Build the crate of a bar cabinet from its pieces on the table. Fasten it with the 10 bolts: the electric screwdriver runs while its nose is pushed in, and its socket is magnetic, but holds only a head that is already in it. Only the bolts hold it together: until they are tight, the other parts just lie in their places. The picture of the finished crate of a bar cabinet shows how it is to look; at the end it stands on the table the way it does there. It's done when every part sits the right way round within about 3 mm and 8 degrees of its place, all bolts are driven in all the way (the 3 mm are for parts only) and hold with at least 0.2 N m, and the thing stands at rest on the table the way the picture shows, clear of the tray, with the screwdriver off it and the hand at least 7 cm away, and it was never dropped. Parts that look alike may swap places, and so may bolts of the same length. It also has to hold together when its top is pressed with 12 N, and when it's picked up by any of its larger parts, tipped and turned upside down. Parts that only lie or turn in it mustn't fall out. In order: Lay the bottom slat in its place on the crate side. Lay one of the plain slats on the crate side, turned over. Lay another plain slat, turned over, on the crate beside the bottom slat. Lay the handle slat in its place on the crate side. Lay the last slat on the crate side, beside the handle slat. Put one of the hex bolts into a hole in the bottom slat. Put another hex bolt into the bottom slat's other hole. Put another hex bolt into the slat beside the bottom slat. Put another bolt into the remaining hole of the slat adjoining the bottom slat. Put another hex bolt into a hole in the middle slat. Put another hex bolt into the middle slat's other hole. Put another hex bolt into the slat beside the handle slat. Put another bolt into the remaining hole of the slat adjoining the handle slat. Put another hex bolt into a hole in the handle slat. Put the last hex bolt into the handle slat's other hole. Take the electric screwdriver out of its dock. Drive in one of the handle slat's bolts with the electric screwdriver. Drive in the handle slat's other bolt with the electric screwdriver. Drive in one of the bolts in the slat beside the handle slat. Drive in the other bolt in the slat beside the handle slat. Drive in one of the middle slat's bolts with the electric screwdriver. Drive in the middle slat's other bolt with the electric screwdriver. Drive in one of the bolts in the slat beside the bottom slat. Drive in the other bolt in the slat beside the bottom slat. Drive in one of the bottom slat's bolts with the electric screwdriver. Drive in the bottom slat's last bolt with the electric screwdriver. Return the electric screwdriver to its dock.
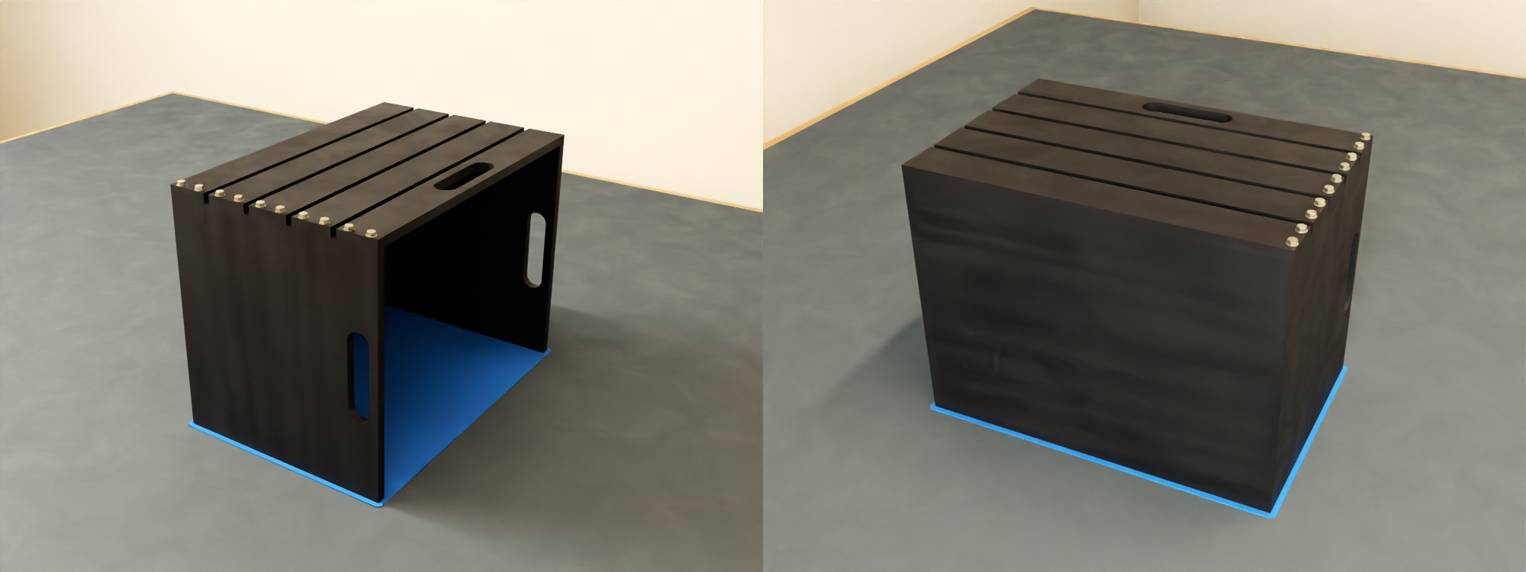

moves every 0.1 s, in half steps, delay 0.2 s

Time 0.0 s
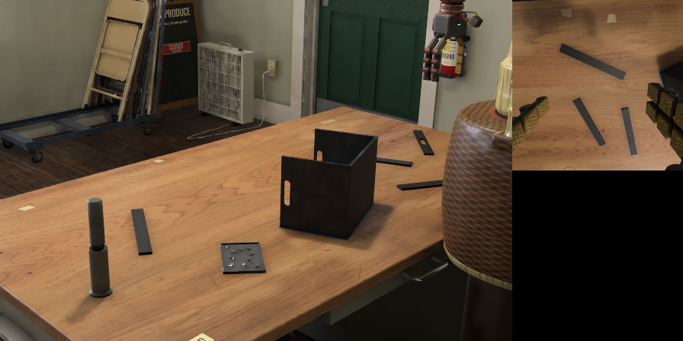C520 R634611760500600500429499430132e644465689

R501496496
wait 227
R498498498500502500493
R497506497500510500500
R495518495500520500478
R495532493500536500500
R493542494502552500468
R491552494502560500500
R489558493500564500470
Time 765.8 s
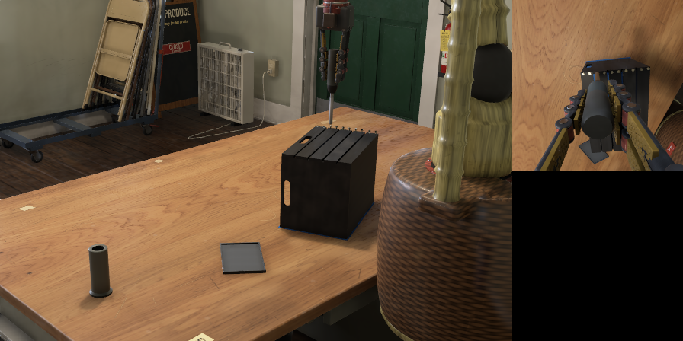C520 R552604736501600499590499457030e587484650

R503502497
R501502496
R501502496
R501504496
hold
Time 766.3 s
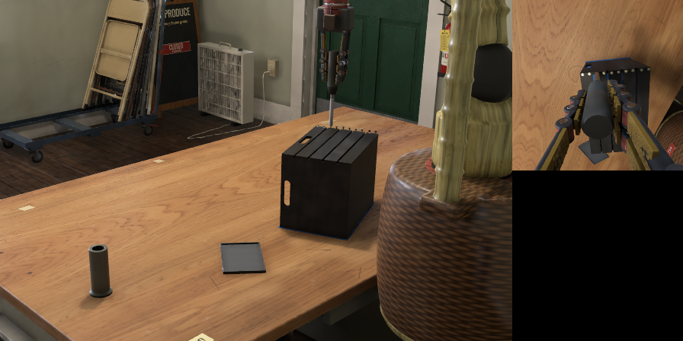C520 R553604736501600499590499457030e587484651

hold
hold
hold
hold
hold
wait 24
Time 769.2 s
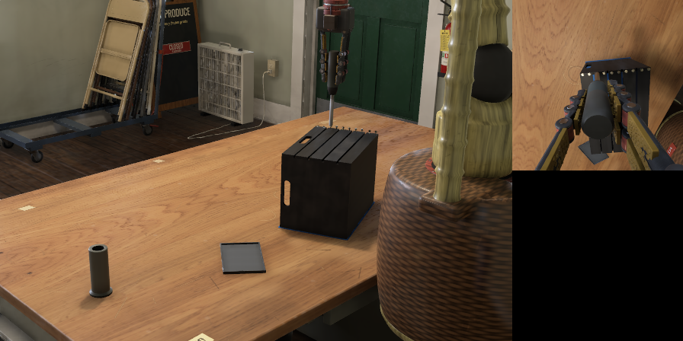C520 R553605736501600499590499457030e587484651

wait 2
R501504496
R501506496
R501506496
R501506496
hold
R501504496
R501506494
hold
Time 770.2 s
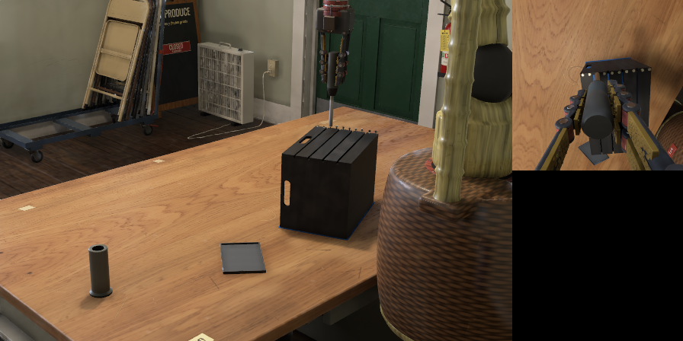C520 R553605736500600499590499457030e587484651

R501506496
R501506496
hold
R501508496
hold
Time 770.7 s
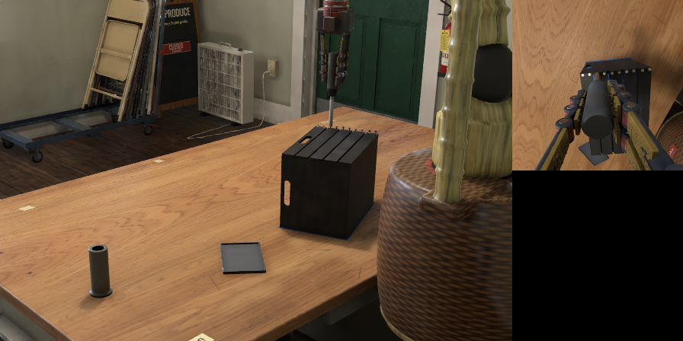C520 R553606736501600499590499457030e587485651

hold
hold
hold
R501508494
hold
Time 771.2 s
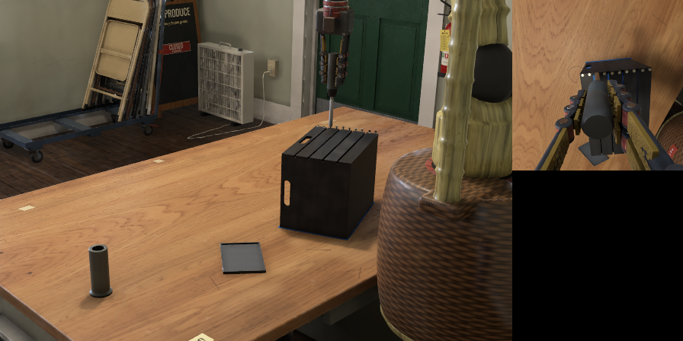C520 R553606736501600499590499457030e587485651

hold
hold
hold
R501508496
hold
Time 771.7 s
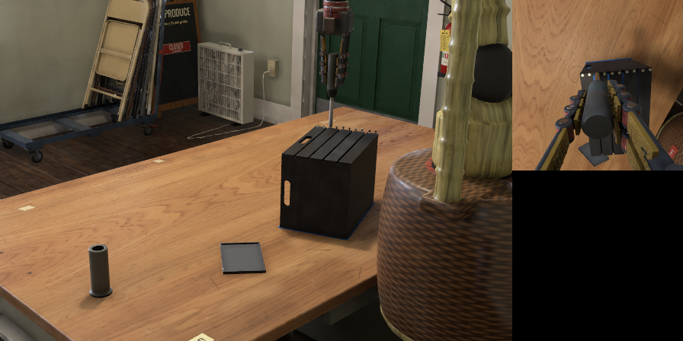C520 R553606735501600500590499457030e587485651

hold
hold
hold
hold
R501508494
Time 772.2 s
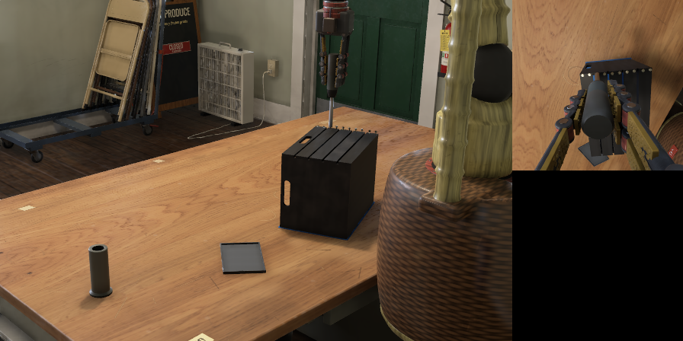C520 R552607736501600499590499457030e587485651

hold
hold
hold
R501508496
hold
